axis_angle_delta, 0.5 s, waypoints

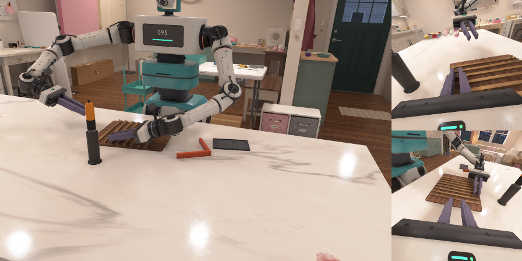R 450 -230 97, -22 87 -44, 97 24 0, 25. L 521 -53 34, 10 -95 -29, -99 -11 1, 13. Base. Camera 1454 561 495, -89 -26 -37, -30 95 4

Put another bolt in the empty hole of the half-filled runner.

left position: -0.7 1.9 2.8; rotation: 0.46 0.58 0.67 5.0
